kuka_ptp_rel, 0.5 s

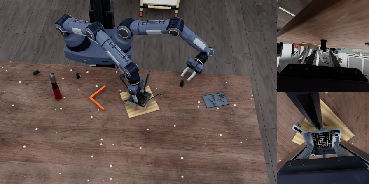R joints -53 80 -14 41 7 61 159, 479 308 64, 9 23 -97, -92 38 0, 72. L joints 68 49 -25 67 65 103 34, 302 600 54, 71 -60 -38, 64 77 0, 42. Torso joints 431. Base. Camera 1619 344 1661, -59 -2 -81, -6 100 2

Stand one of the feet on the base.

R: PTP_REL {A1 -1.31, A2 -9.35, A3 -0.47, A4 5.39, A5 -0.43, A6 4.05, A7 -1.50}
R: GRIP(43.9)
L: PTP_REL {A1 -0.35, A2 1.06, A3 0.54, A4 0.51, A5 0.39, A6 -0.99, A7 -0.75}
